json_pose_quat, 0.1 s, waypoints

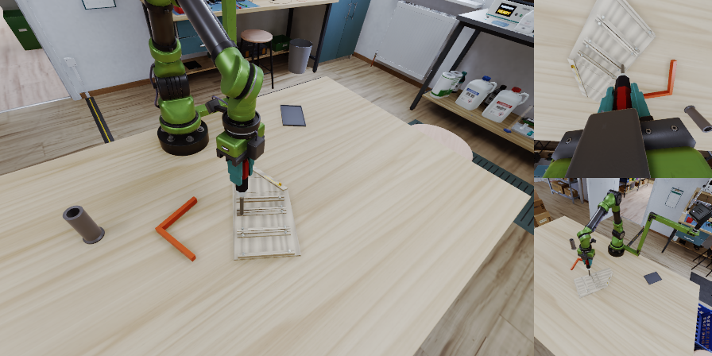R 387 -4 178, 1 -1 -100, 34 -94 1, 28. Camera 703 -203 584, -50 44 -74, 59 80 8
{"arm": {"position": [0.387, -0.004, 0.178], "rotation": [0.005, 0.985, 0.170, 0.005], "gripper": 0.028}}

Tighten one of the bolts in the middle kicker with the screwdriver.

{"arm": {"position": [0.385, -0.003, 0.180], "rotation": [0.002, 0.985, 0.170, 0.000], "gripper": 0.000}}
